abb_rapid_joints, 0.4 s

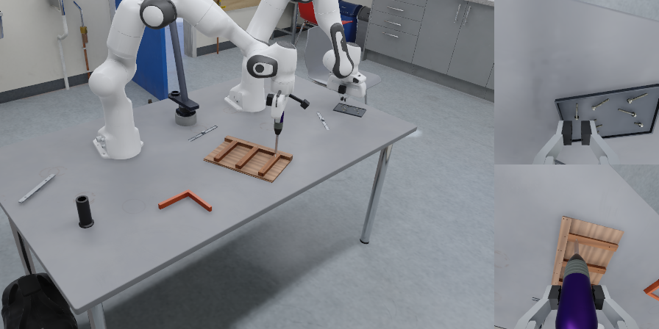R joints 37 22 7 107 -3 52 12, 514 79 208, 0 0 -100, 56 -83 0, 35. L joints -36 23 -13 141 17 17 35, 346 739 44, 0 1 -100, 98 19 0, 10. Camera 1582 -1088 986, -61 58 -54, 67 74 4
T_ROB_R: MoveAbsJ [37.4,22.5,7.2,106.9,-3.4,51.6,11.8], vmax, fine, tool0;
T_ROB_R: g_MoveTo 35.2;
T_ROB_L: MoveAbsJ [-36.5,23.2,-13.5,140.6,17.1,17.4,35.4], vmax, fine, tool0;
T_ROB_L: g_MoveTo 10.1;

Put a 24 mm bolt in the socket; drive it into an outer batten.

T_ROB_R: MoveAbsJ [37.4,23.1,7.2,107.3,-3.5,50.6,11.9], vmax, fine, tool0;
T_ROB_R: g_MoveTo 0.3;
